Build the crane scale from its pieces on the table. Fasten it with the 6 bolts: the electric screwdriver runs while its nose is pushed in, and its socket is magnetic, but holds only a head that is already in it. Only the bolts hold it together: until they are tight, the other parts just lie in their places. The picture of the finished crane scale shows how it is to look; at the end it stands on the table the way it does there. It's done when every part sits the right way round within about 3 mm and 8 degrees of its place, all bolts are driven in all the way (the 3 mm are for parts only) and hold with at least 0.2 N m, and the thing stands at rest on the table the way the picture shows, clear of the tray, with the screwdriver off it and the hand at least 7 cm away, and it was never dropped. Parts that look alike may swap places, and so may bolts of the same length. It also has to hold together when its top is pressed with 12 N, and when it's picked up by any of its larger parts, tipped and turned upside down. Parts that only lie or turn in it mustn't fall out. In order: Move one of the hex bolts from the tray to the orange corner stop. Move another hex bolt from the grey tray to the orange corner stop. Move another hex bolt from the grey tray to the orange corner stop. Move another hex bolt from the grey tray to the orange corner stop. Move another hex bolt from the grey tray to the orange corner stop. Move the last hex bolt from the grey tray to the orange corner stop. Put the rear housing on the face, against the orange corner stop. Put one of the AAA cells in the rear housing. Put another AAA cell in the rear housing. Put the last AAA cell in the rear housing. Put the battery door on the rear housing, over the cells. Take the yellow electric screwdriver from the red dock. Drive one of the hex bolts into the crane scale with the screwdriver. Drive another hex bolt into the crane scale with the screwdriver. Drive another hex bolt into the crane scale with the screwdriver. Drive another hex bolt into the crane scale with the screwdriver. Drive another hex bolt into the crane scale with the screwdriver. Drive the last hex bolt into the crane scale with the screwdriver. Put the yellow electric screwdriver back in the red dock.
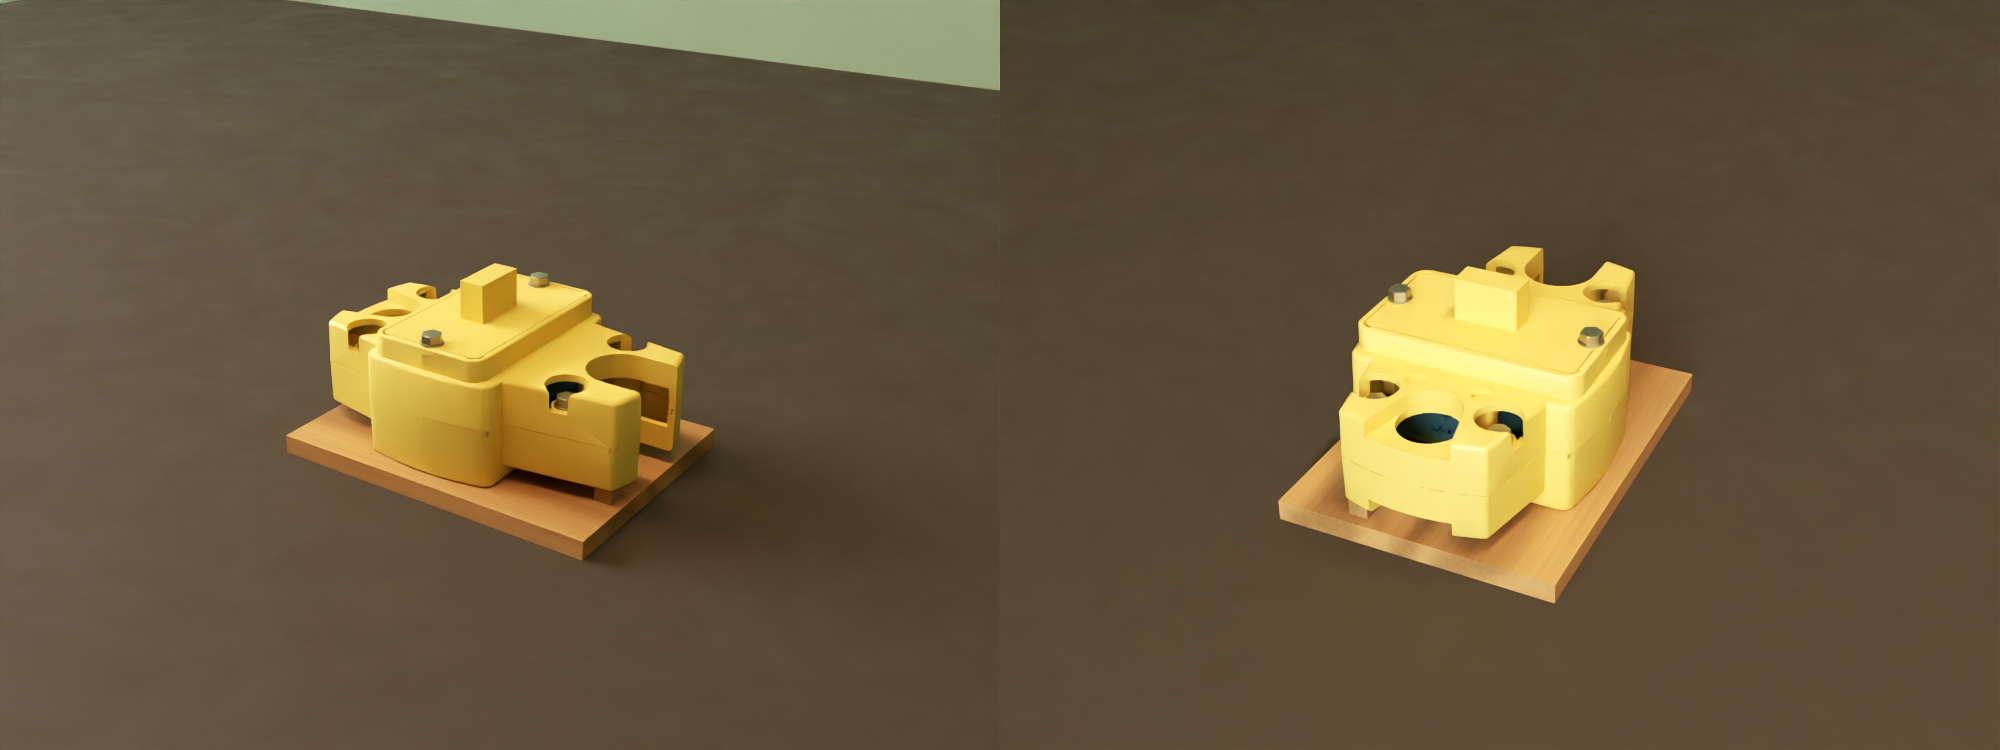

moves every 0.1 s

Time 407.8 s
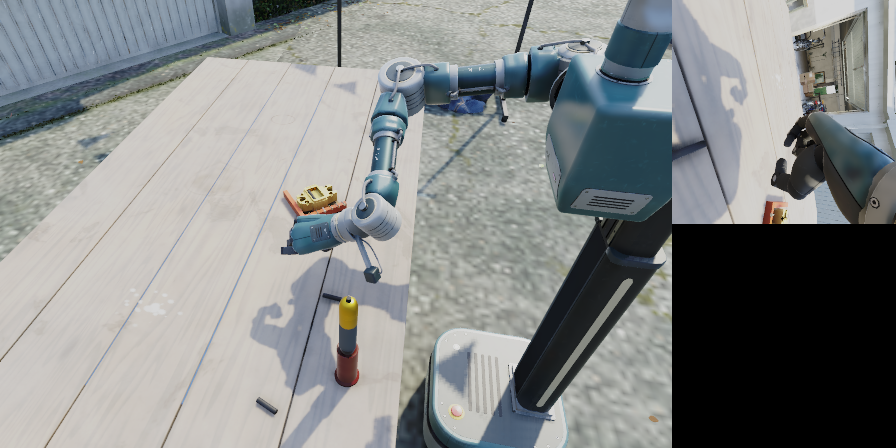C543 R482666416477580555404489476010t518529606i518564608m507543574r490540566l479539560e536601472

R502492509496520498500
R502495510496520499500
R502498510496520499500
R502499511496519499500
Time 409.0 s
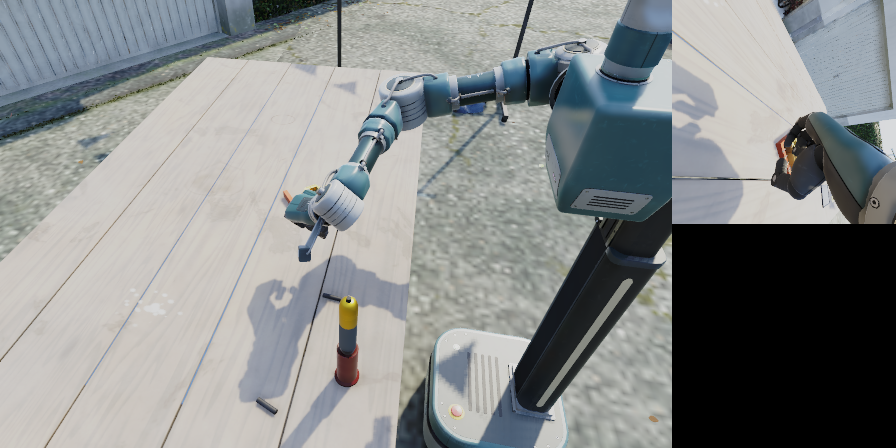C543 R485665429518590538417494555010t518529606i518564608m507543574r490540566l479539560e537608469

R504499511496519502500e500501499
R503499511497519502500e498495499
R502498512497519502500e497491501
R503499512497520503500e498492502
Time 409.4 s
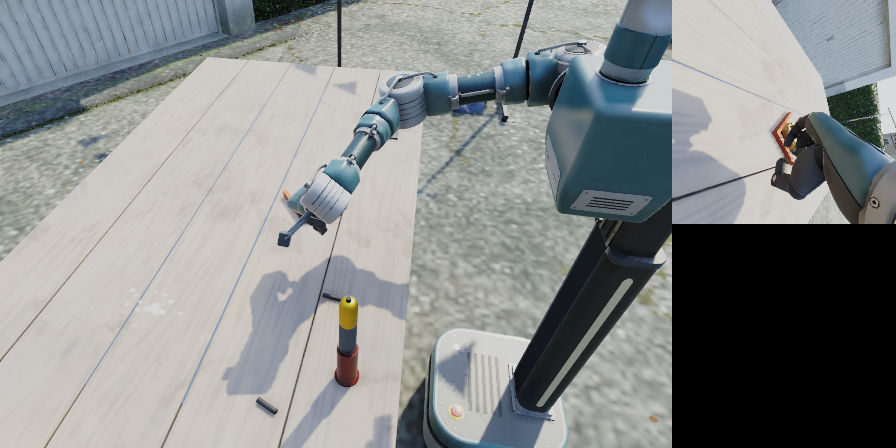C543 R486665434525593528434495575010t518529606i518564608m507543574r490540566l479539560e537607469

R503497513496520503500e499491503
R504498512497519503500e499491503
R504499511497519503500e499491503
R504500510497519503500e499493503
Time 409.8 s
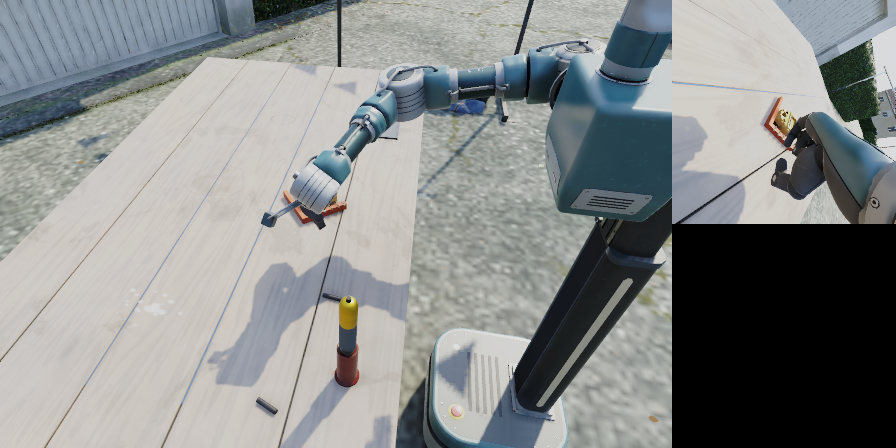C543 R488665438526595517458496591010t518529606i518564608m507543574r490540566l479539560e536604471

R504499510497519504500e499492504
R505500511498519504500e499492505
R505499512498520504500e499492505
R505498511498520504500e500491506
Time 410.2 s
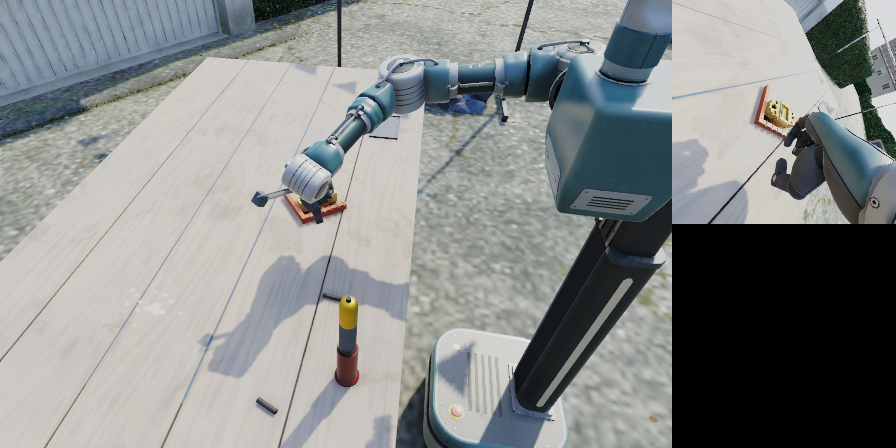C543 R489665443524597506484497599010t518529606i518564608m507543574r490540566l479539560e536600474

R505499511499519504500e500491505
R505500511499519504500e500492506
R505499511499519504500e500491506
R506499510499519504500e500491506
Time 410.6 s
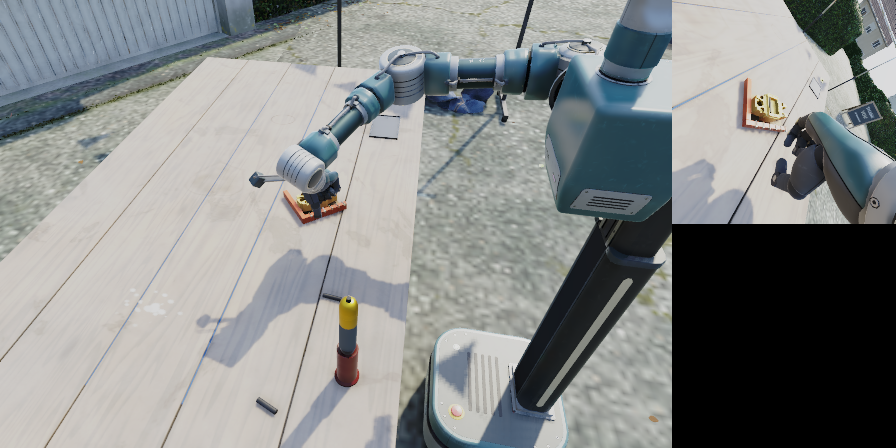C543 R491665447519598499510499599010t518529606i518564608m507543574r490540566l479539560e536597477

R505499510500518504500e500491506
R504501509500515504500e500493504
R503500506500511503500
R502499503500506501500e500494500
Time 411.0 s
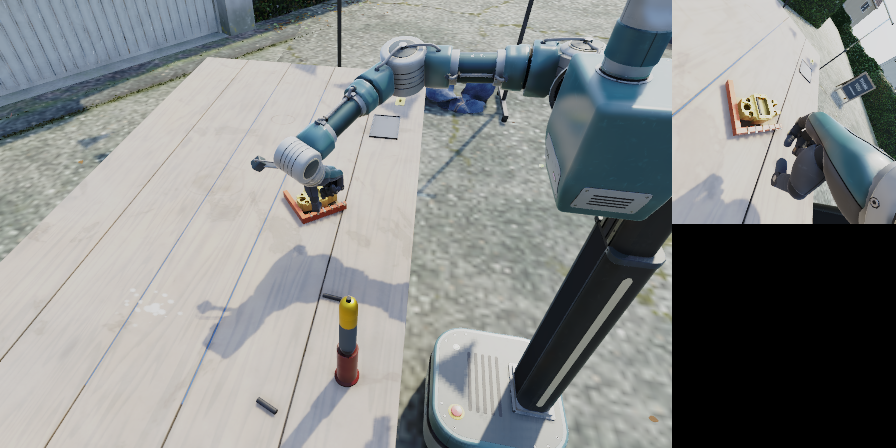C543 R492665450513599496529500596010t518529606i518564608m507543574r490540566l479539560e537593480

R502502501500503500500
hold
R501498499
hold
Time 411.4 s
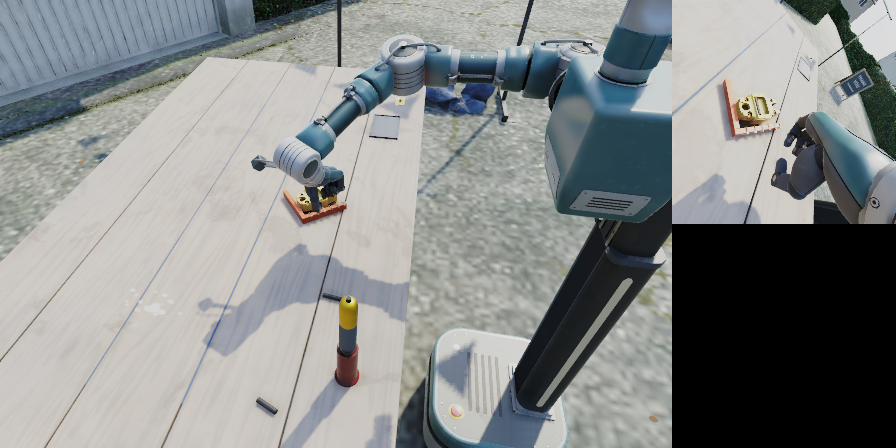C543 R492665451513599496531500595010t518529606i518564608m507543574r490540566l479539560e537592480

B500501500
B498507500
B494519500
B489534500
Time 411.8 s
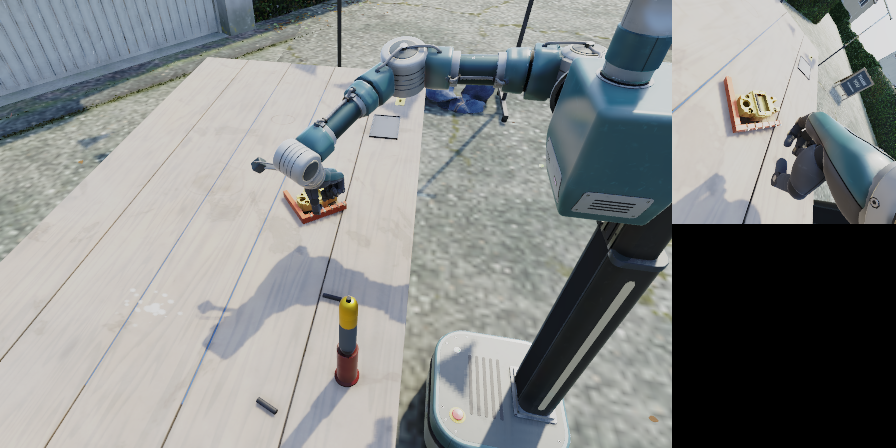C543 R492665447514599495531500595010t518529606i518564608m507543574r490540566l479539560e537592477

B484547500
B481557500
B480562500
B480562499
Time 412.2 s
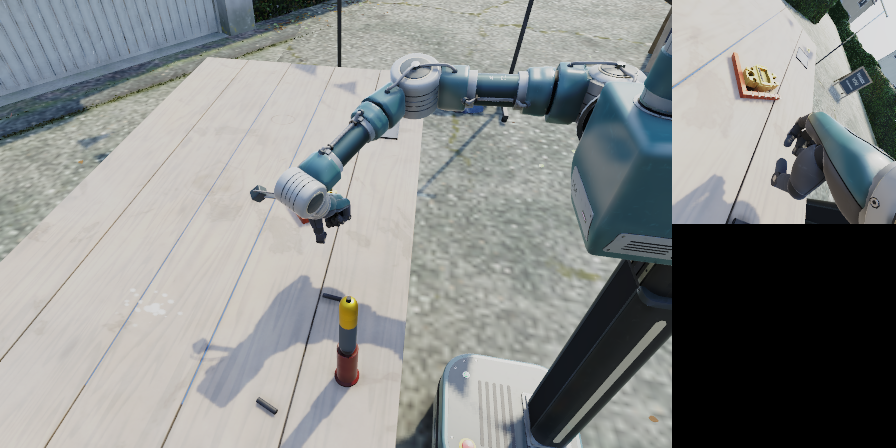C543 R495665422513599496531500595010t518529606i518564608m507543574r490540566l479539560e540592454

B481559499
B483552499
B486542500
B490529500
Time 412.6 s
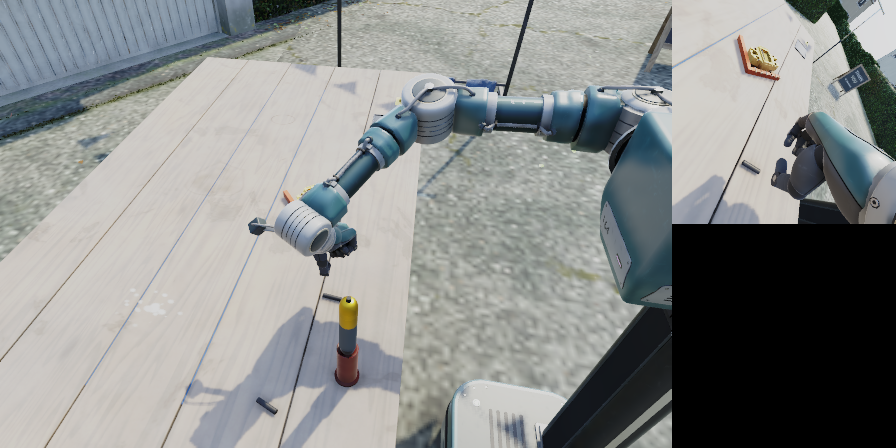C543 R498665401513599496531500595010t518529606i518564608m507543574r490540566l479539560e542592432

B495515500
hold
hold
hold
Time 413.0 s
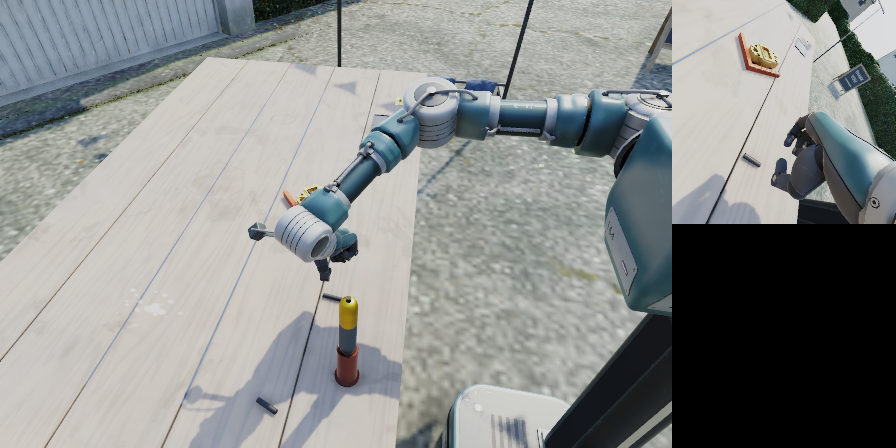C543 R498665400514599496531500595010t518529606i518564608m507543574r490540566l479539560e543592428

hold
hold
hold
hold
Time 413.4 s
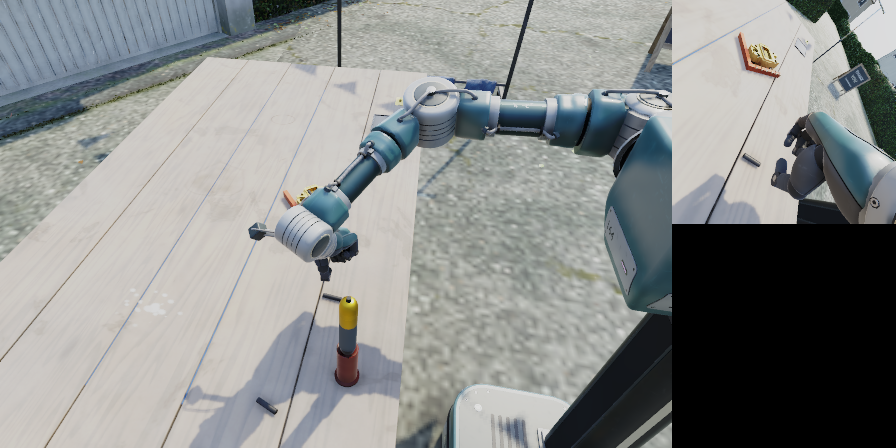C543 R498665400513599496531500595010t518529606i518564608m507543574r490540566l479539560e543592428

hold
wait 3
R501498499
R501496499
R501498499
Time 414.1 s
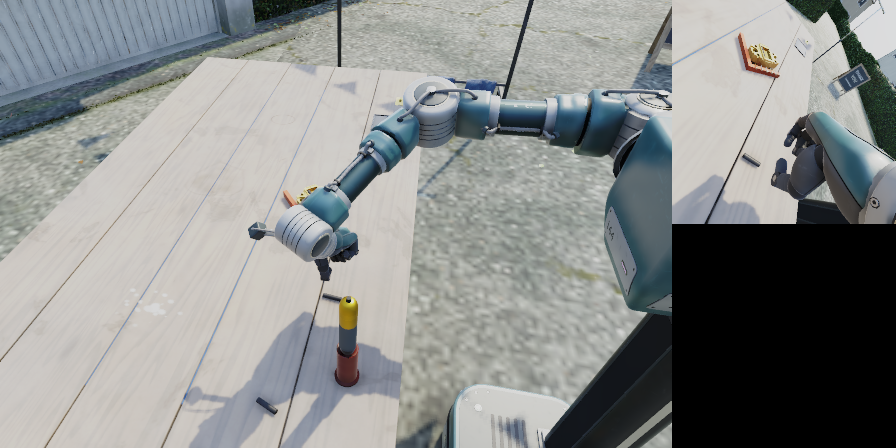C543 R498664400513599496531500595010t518529606i518564608m507543574r490540566l479539560e543592428

R502505499
R503519499
R503532499
R503539498
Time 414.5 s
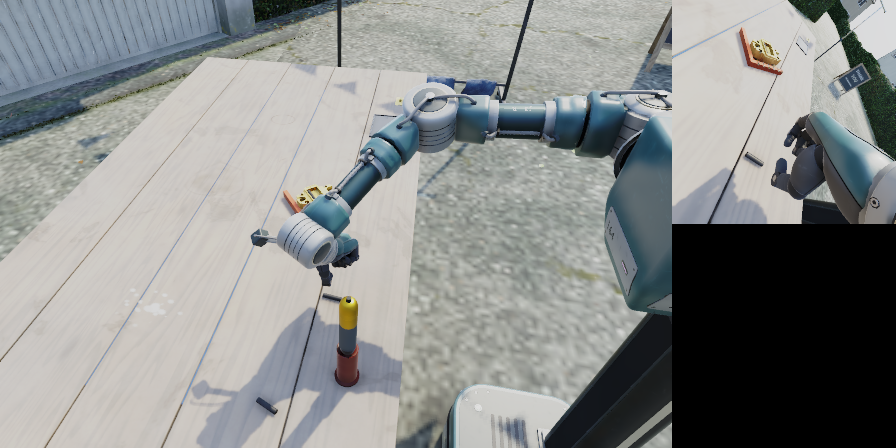C543 R498671400514599496531500595010t518529606i518564608m507543574r490540566l479539560e543596428

R502537497
R502528497501499501500
R502518498
R502508499
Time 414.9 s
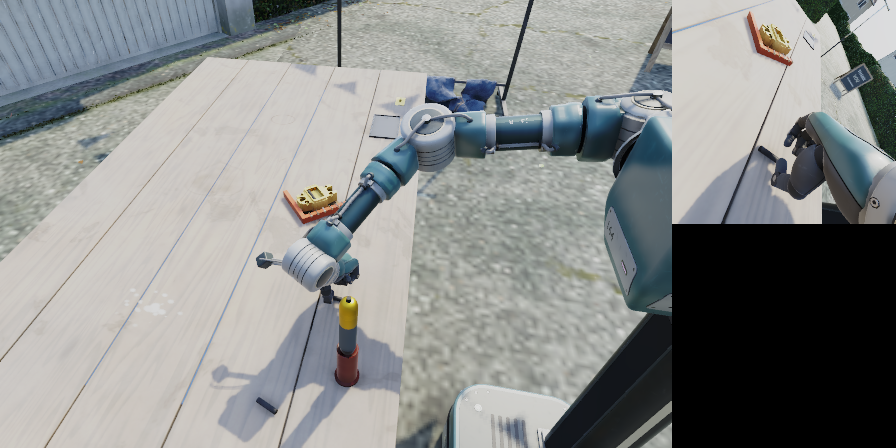C543 R499683399513599497530499595010t518529606i518564608m507543574r490540566l479539560e543603425

hold
R501500499
hold
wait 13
R500501500
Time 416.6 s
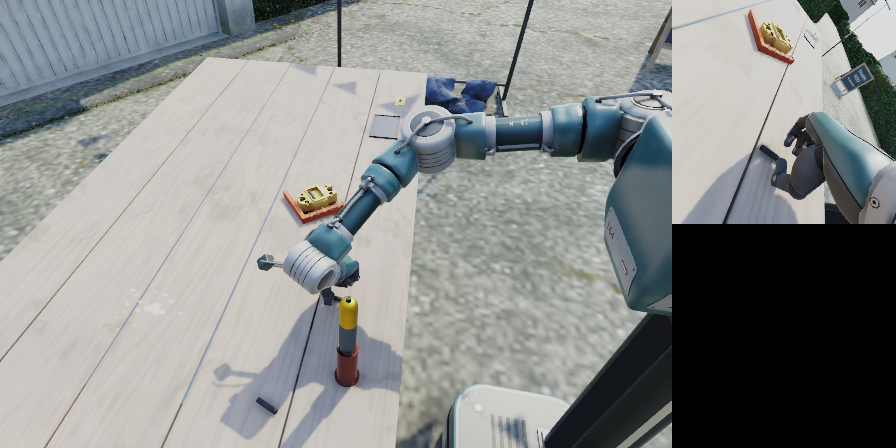C543 R499684399513599496530499595010t518529606i518564608m507543574r490540566l479539560e543604424

R500504500
R499505500
R499505500e499501494
R498505501500501500500
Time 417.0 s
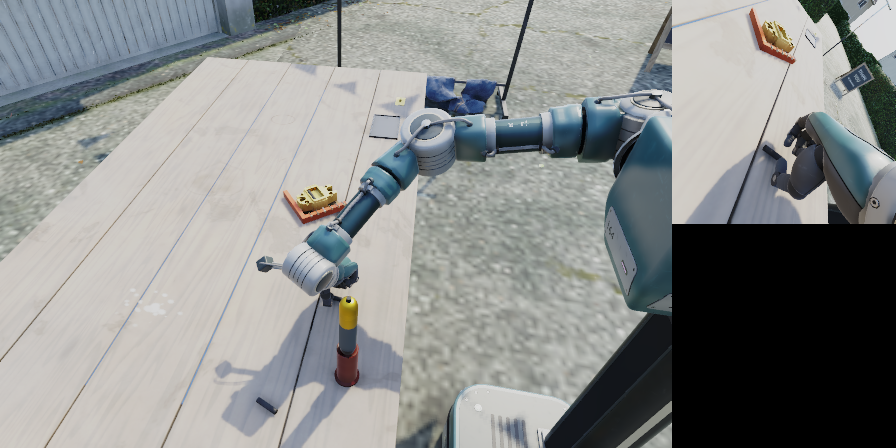C543 R498686399513599497530499595010t518529606i518564608m507543574r490540566l479539560e543605423

R498505501
R499506500
R500504500
R501504499500500500500
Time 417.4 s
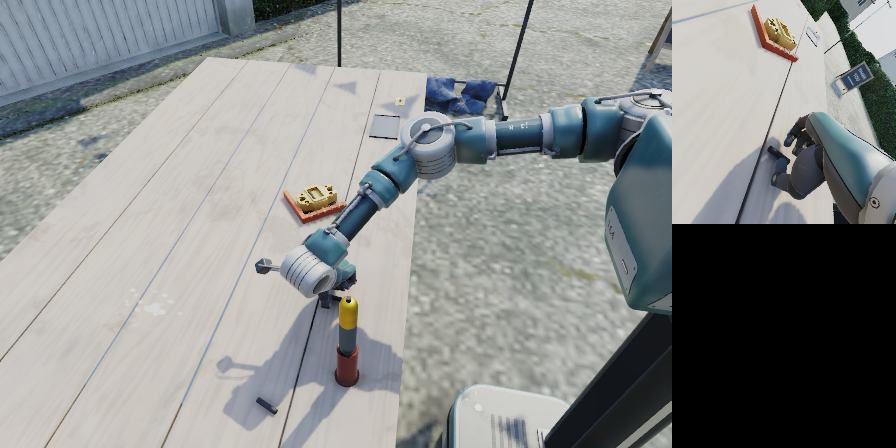C543 R498688400513599496531499595010t518529606i518564608m507543574r490540566l479539560e543606422

R500505499
R500506498
R501506498
R502506499
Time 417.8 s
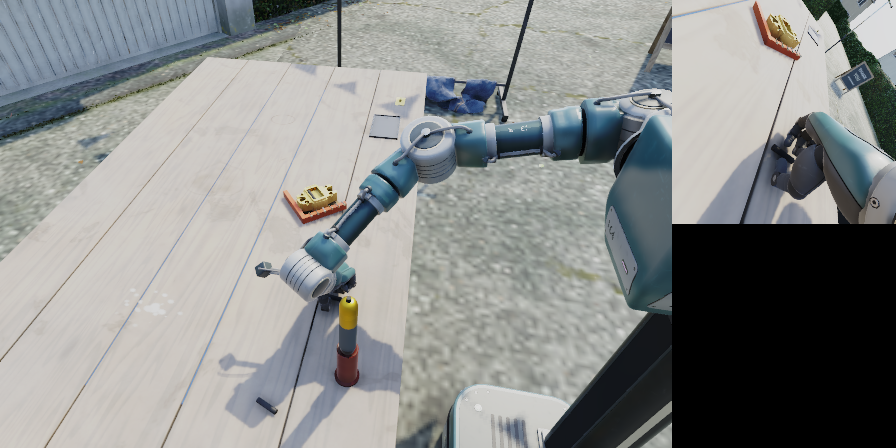C543 R498690400514599496531500595010t518529606i518564608m507543574r490540566l479539560e544608421

R502505500
R501503499
R501499499
hold
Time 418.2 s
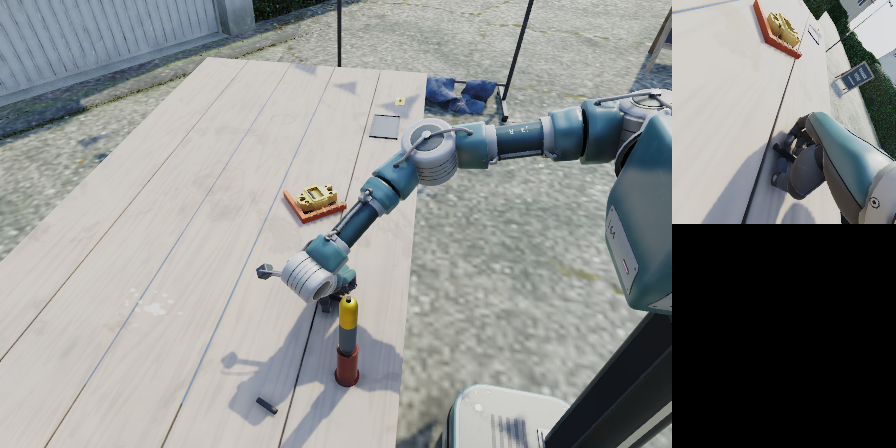C543 R498691400513599496531499595009t518529606i518564607m507543574r490540566l479539560e544608421

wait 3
Ri499501501
R500499499
R500498499
R500498499t500503500i500497500
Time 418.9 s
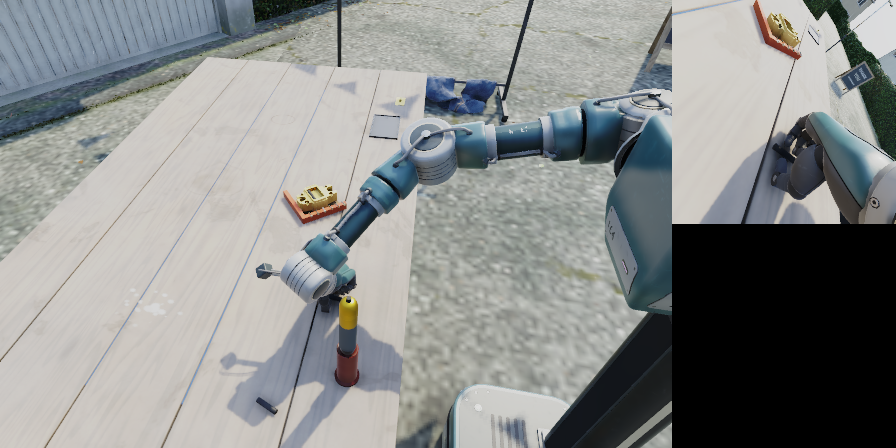C543 R498691400513599496531499595010t518529606i517565608m507543574r490540566l479539560e544608421

Rt500505500i501495500
Ri501495500
Ri501495500
Ri501495500
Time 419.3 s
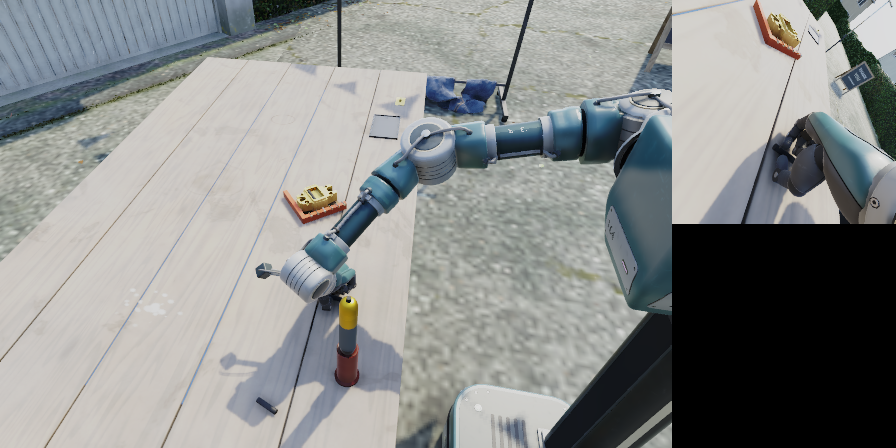C543 R497691400513599496531500595002t518534606i519559608m507543574r490540566l479539560e544608421

Rt500501500i501495500
Rt500502500i500495500
Rt500503500i499500500
Rt500501499i500498498r500500499l500500499
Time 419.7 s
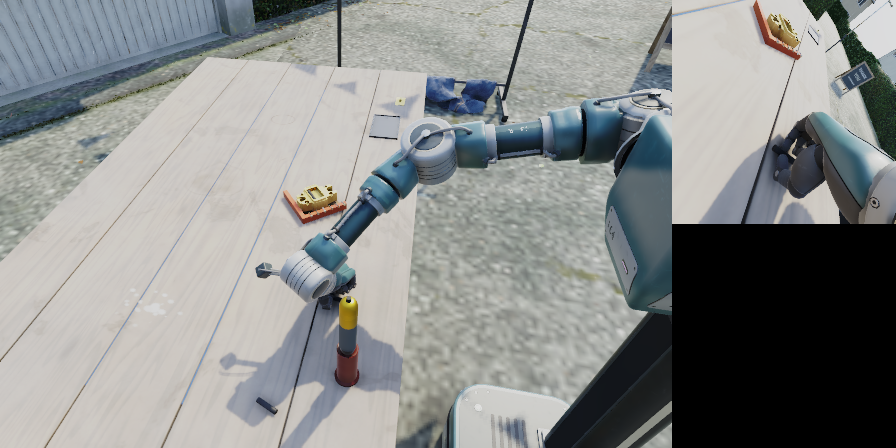C543 R497691400513599496531500595000t518535607i518556609m507543574r490540566l479539560e544608421

Rm500500497r500500497l500501498
Rt500501498i501496498l501500497
Rt500502499m500500497r500500497l501500497
Rm500500497r500501498l500501498
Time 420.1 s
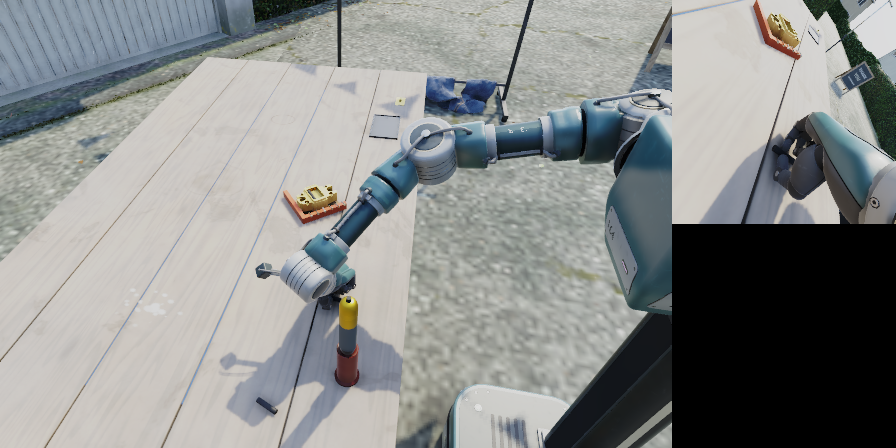C543 R497691400513599496531500595000t518534606i519555608m507543571r490540563l479539557e544608421

Ri500497499r500501498
Rl500501499
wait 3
Rm500501499
hold
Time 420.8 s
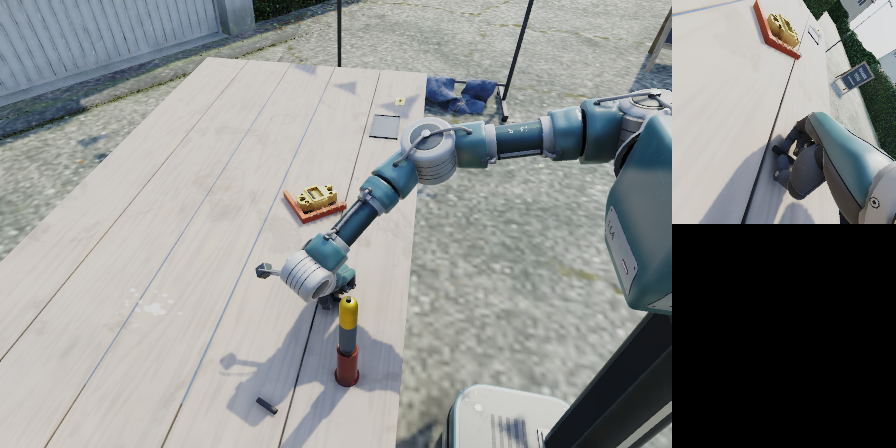C543 R497691400513599496531500595000t518534606i519555608m507544568r490541561l479540555e544608421

R500497499
R500494498
R500490498
R501486499
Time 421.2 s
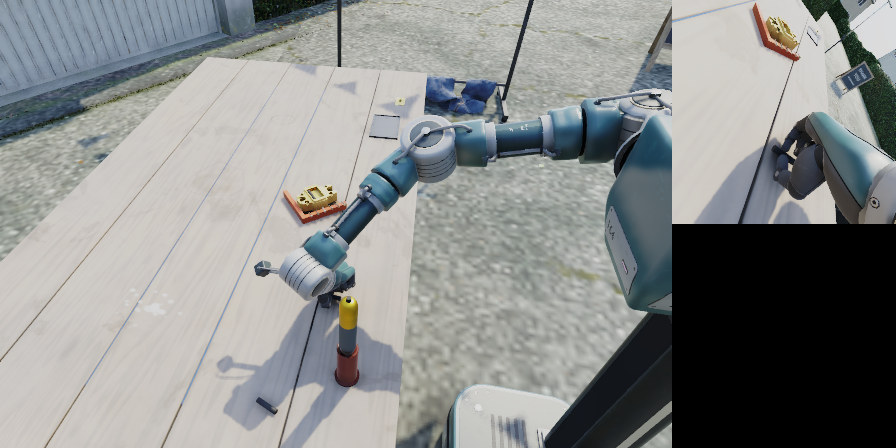C543 R497688399513599496531500595000t518534606i519555608m507544568r490541561l479540555e543607421

R501484500
R501483499
R500486499
R500490499
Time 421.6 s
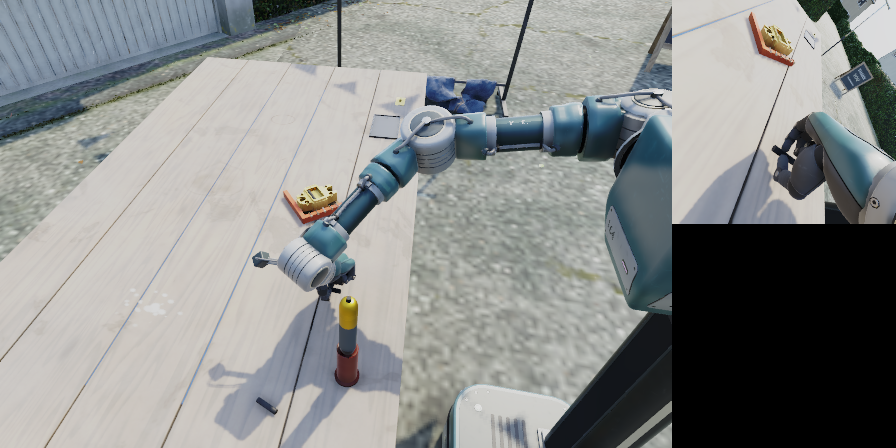C543 R497682399513599496531500595000t518534606i519555608m507544568r490541561l479540555e543603423

hold
R501498499
hold
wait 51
R501497502500498500500
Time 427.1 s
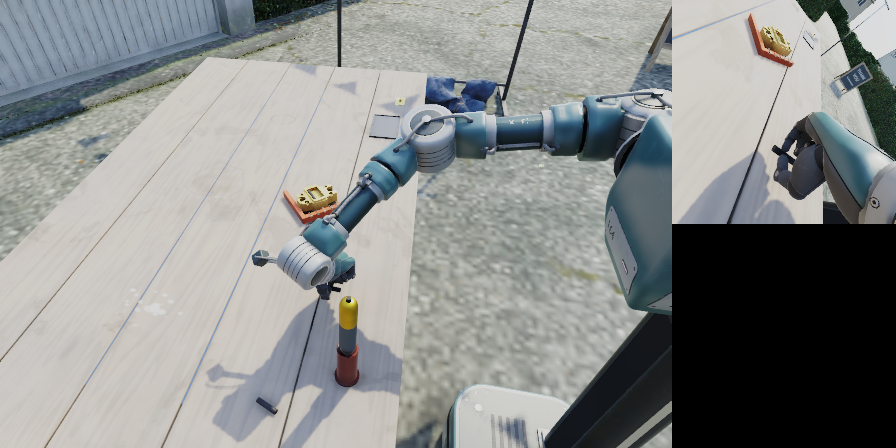C543 R497682399513599496531500595000t518534606i519555608m507544568r490541561l479540555e543603424

R502495506500495500500
R501491511500490501500
R500487516500486501500
R498483520500482501500e504480524
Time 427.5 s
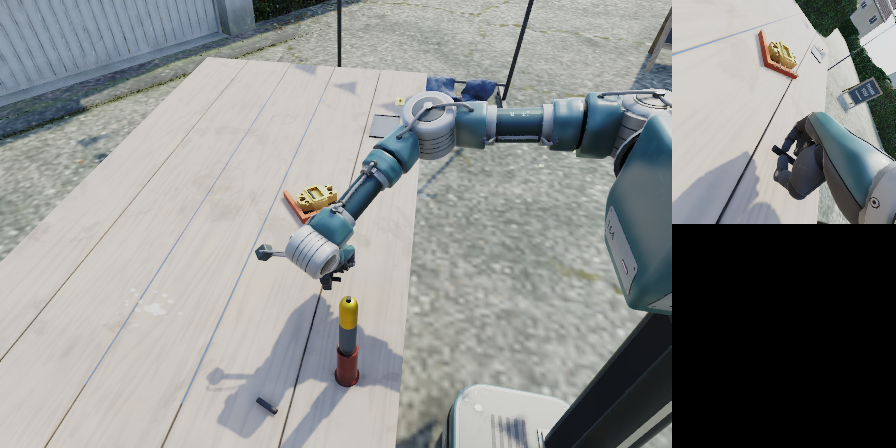C543 R497678405513599498516500599000t518534606i519555608m507544568r490541561l479540555e544600429

R497481523500480501500
R497481524500480501500
R497480524500480502500
R498483523500480502500
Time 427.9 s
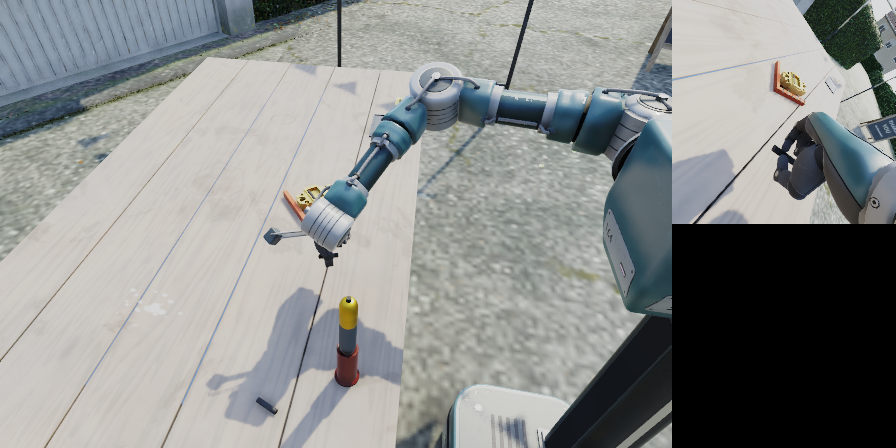C543 R495670415511599501488500599000t518534606i519555608m507544568r490541561l479540555e547591441

R498485522500480501500
R498490521499480501500e514485525
R497494521499479502500t499502499
R498498522499479502500
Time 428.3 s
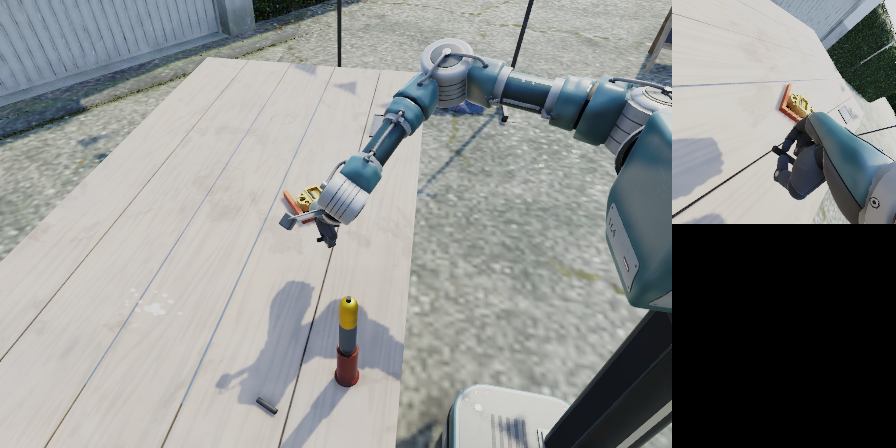C543 R494667424509600503460501592000t517534606i519555608m507544568r490541561l479540555e553584451

R498501522500480501500
R497498523499480501500t500502499
R498499523499480501500
R499499523499480502500e522494524
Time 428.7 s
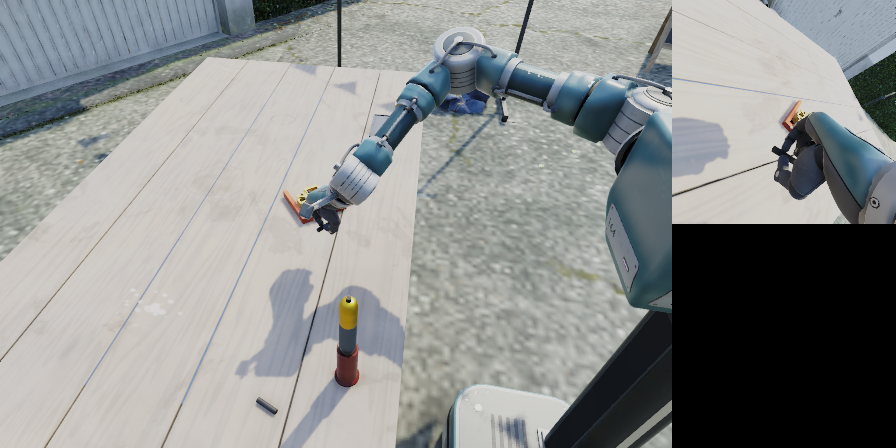C543 R493667434507600504436502577000t517535606i519555608m507544568r490541561l479540555e561583462

R498499522499480502500
R498499522499480501500
R499500522499480501500
R499500522498479501500
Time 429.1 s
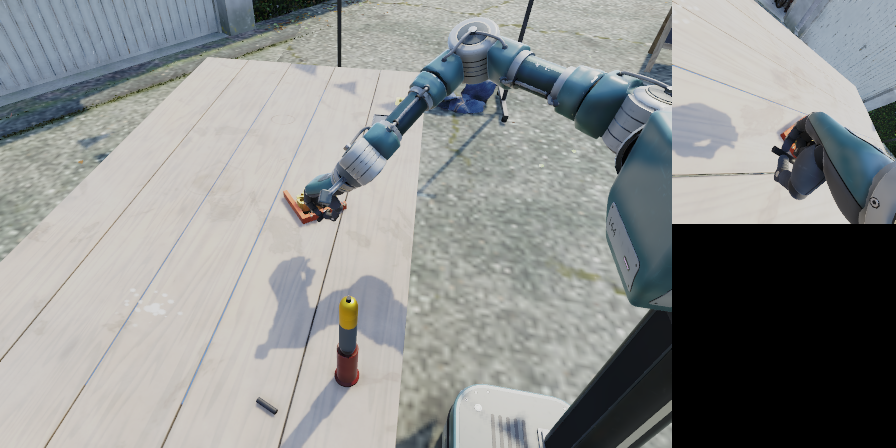C543 R492667443504600504417501556000t517535606i519555608m507544568r490541561l479540555e570581470

R499500522498479501500
R499500523499480501500
R499500522499480501500
R498499523498480500500e520505512
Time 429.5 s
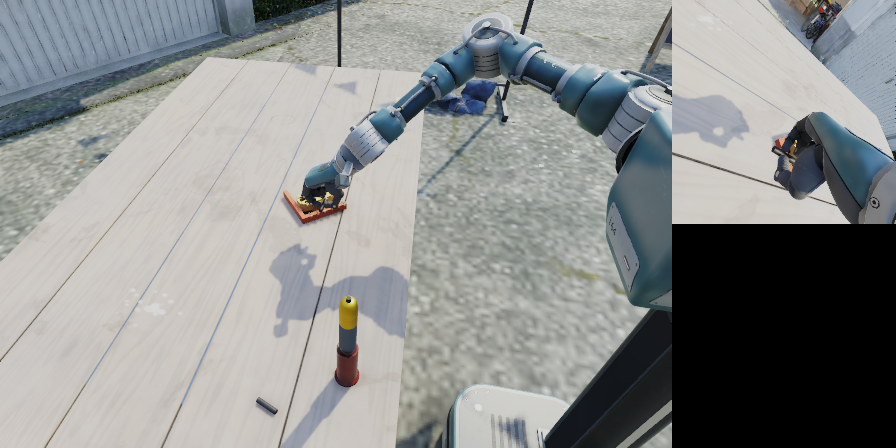C543 R491668452503600503405502530000t517535606i519555608m507544568r490541561l479540555e579581477

R497499523498480500500
R496499524499480500500
R496499523499479500500
R497501523499479500500
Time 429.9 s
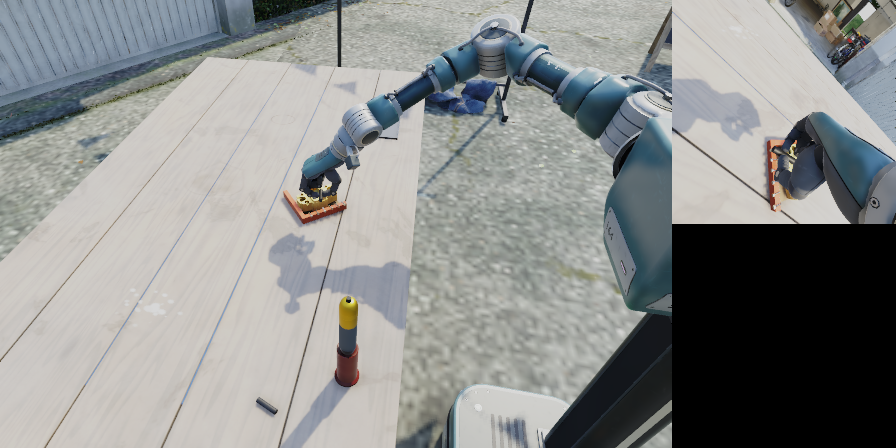C543 R489668462503600501400503502000t517535606i519555608m507544568r490541561l479540555e584583480

R498502524499479500500
R498502525499480500500
R498504524499479500500
R497503522498479500500t501502499
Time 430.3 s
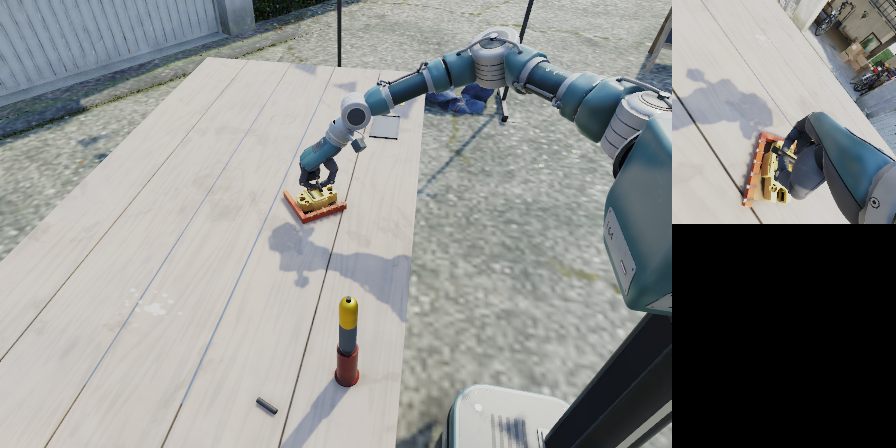C543 R488669472504600500404504474000t517535606i519555608m507544568r490541561l479540555e586589481

R496503520498479500500
R498505516499482500500
R500508513500486500500
R501509508500492500500t500502499
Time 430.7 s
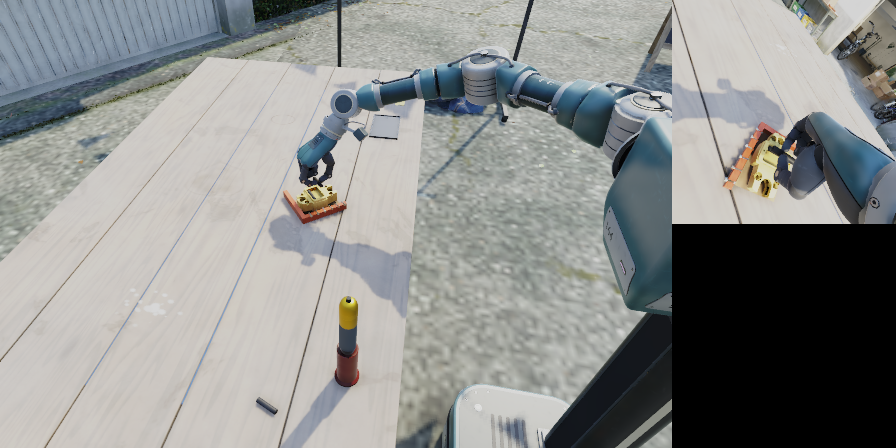C543 R487672479504600499412503453000t517535606i519555608m507544568r490541561l479540555e582598478

R501507504500496500500
R501504500
hold
hold
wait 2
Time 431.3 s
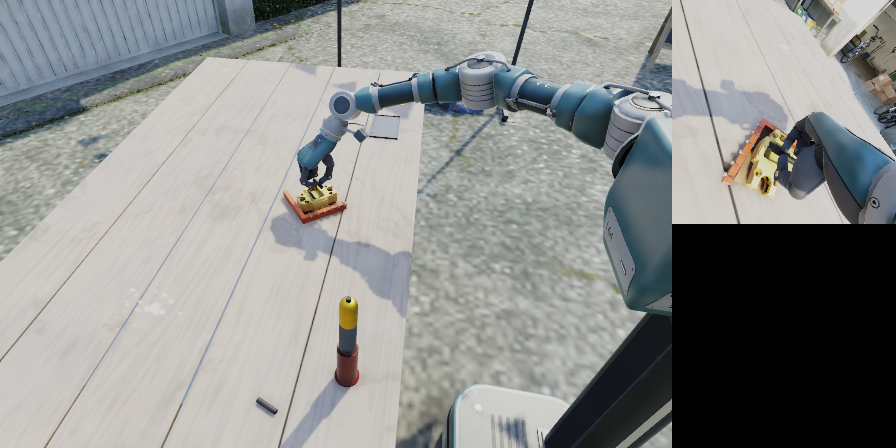C543 R487674480504600499413503451000t517535606i519555608m507544568r490541561l479540555e580600477

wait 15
R501501499
R501503499499500499500
R502505500498500499500
R502507500497500499500
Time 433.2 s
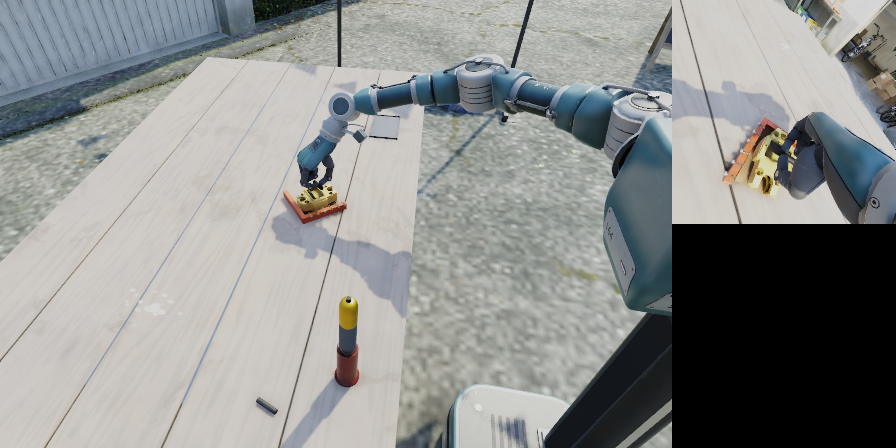C543 R487675480505600497413503451000t517535606i519555608m507544568r490541561l479540555e579601476

R502508500497500499500
R501507499497500498500
R501503500
hold
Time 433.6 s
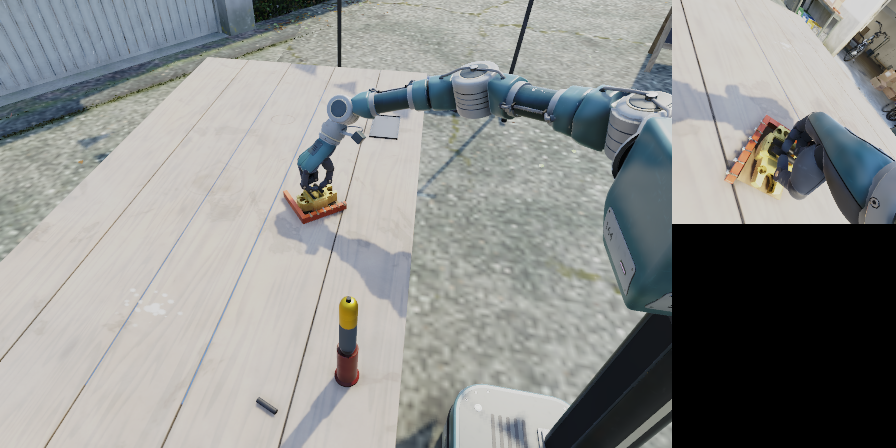C543 R487678480507600494413503451000t517535606i519555608m507544568r490541561l479540555e577604474

hold
hold
hold
hold
R501499498
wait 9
R501500498
R501502497
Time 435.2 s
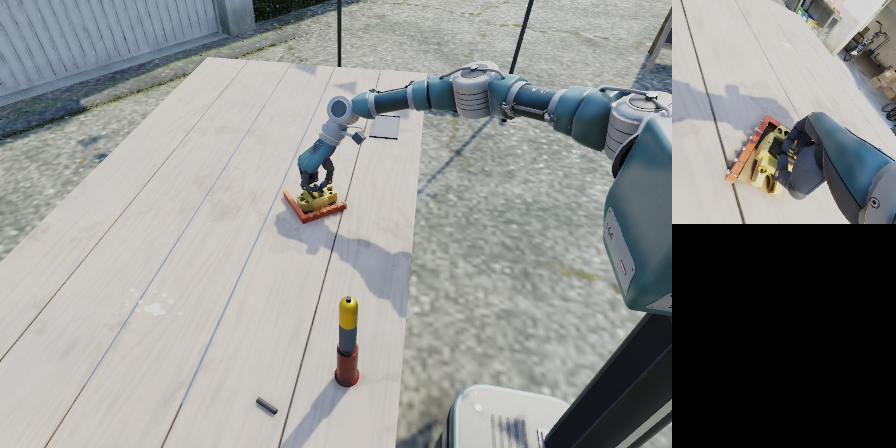C543 R487679480507600494413503451000t517535606i519555608m507544568r490541561l479540555e577604474

R501504497
R501504497
R501503498
R501503499
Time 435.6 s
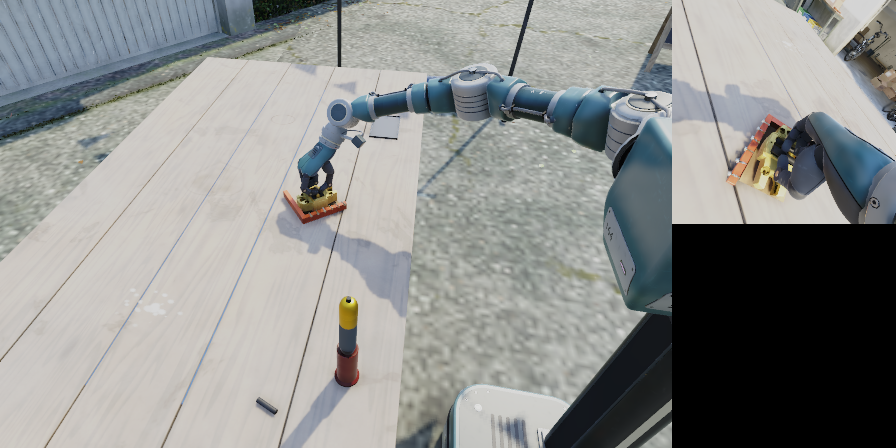C543 R487680480507600494413503451000t517535606i519555608m507544568r490541561l479540555e577605473

R501503499
R502499498
Rt500501500i501497498
R501499499
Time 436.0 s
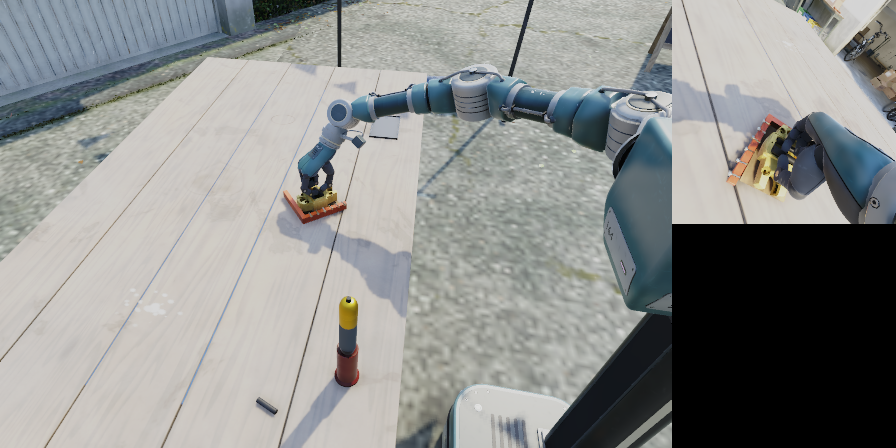C543 R487681480507600494413503451000t517535606i519555608m507544568r490541561l479540555e577605473

hold
hold
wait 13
R501499500
R501500501
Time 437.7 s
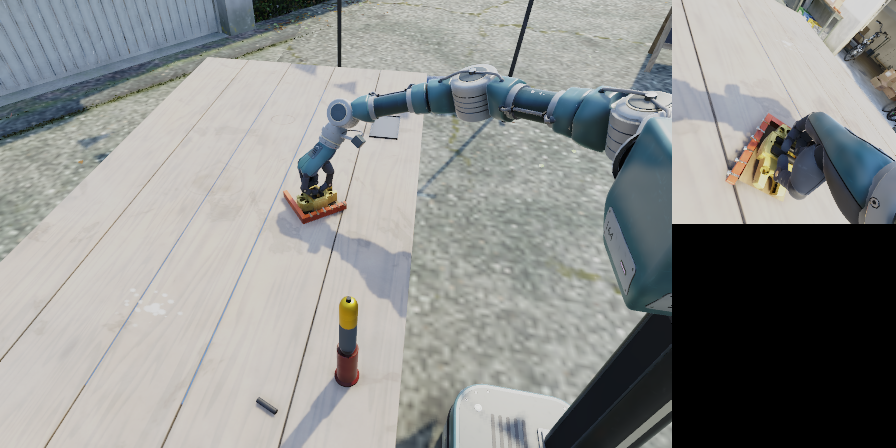C543 R487680480507600494413503451000t517535606i519555608m507544568r490541561l479540555e577605473

hold
Ri500499499
Rt499500500i500499500
Rt500499500i500501500
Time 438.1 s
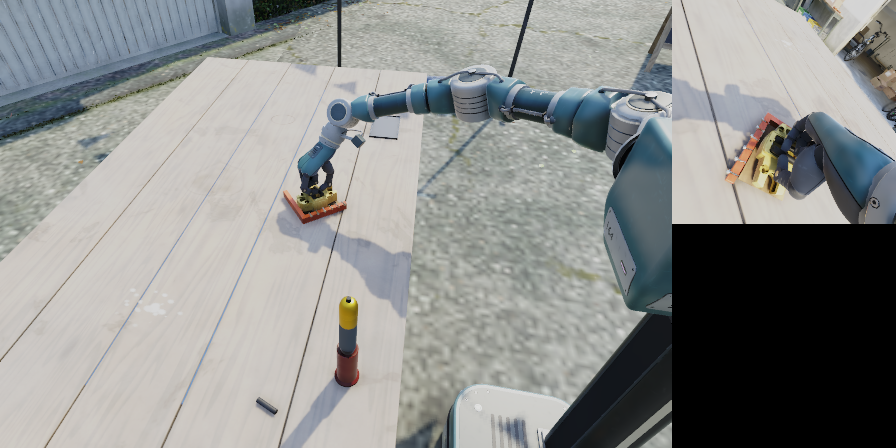C543 R487681480507600494413503451000t517535606i519555608m507544568r490541561l479540555e576605473

Rt500498500i500502500
Rt500497501i500503500
Rt500496501i500504500
Rt500495501i499504500
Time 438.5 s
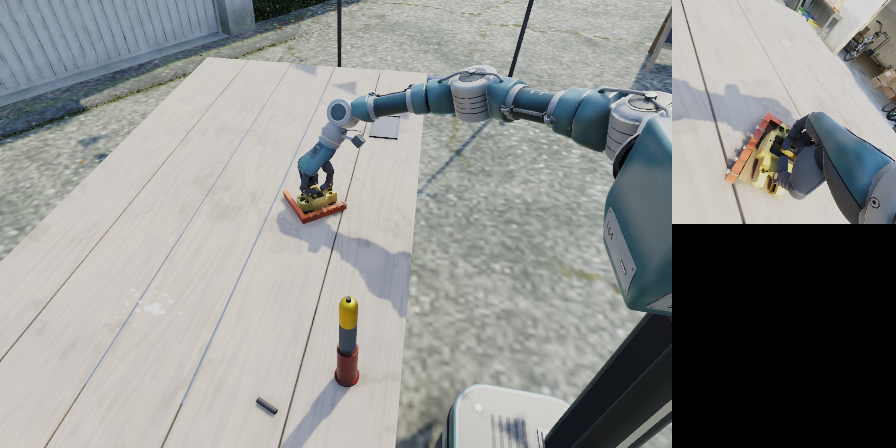C543 R487681480507600494413503451004t517532606i519558608m507544568r490541561l479540555e576606473

Ri499503500
Rt500496501i500501500
Rt500499500
R501498499t500503500
R501496498t500504499i500501500
